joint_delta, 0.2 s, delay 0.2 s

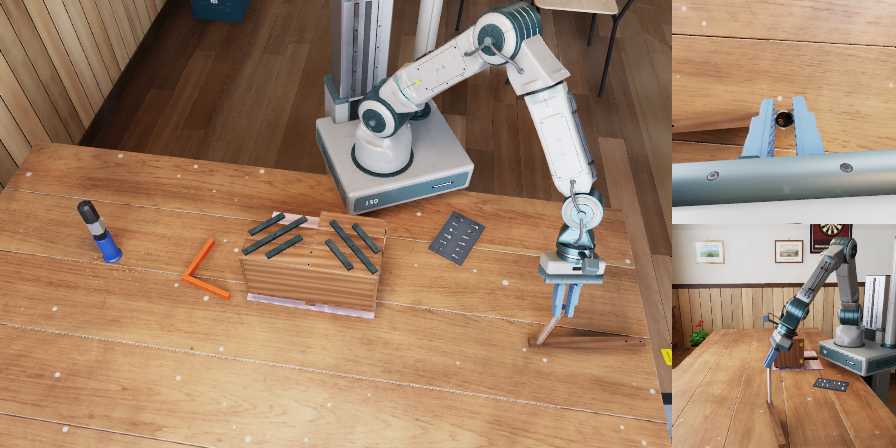R joints -37 33 -17 103 -26 25 64, 628 176 944, 47 -15 -87, -30 -95 0, 15. Torso joints 503. Base. Camera 996 -430 1937, -57 19 -80, 30 95 0

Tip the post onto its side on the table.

R336521397493543648770497 B500500500
